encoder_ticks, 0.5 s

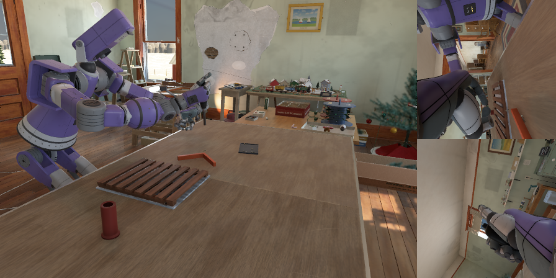R joints 107 38 -82 93 119 35 52, 680 -23 1111, 31 85 42, 91 -39 12, 0, tips 66 95 79, 21 34 77, 5 29 64, -11 28 61. L joints 87 31 -44 69 123 -90 -141, 556 60 868, 30 -79 -54, 88 45 -17, 0, tips 18 -37 106, 20 -57 108, 6 -44 73, -10 -40 65. Torso joints 322. Base. Camera 903 -1244 1237, -17 94 -29, 98 18 2
3266,2480,1116,3109,3407,2452,2643,0,66,95,79,21,34,77,5,29,64,-11,28,61,3039,2406,1548,2832,3445,1030,442,0,18,-37,106,20,-57,108,6,-44,73,-10,-40,65,322,0,0,2048

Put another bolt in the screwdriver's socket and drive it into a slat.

3268,2480,1115,3110,3411,2450,2639,0,64,96,79,21,34,73,5,31,61,-11,29,59,3004,2458,1543,2919,3423,1204,661,0,18,-37,106,20,-58,108,7,-44,74,-10,-40,66,322,0,0,2048
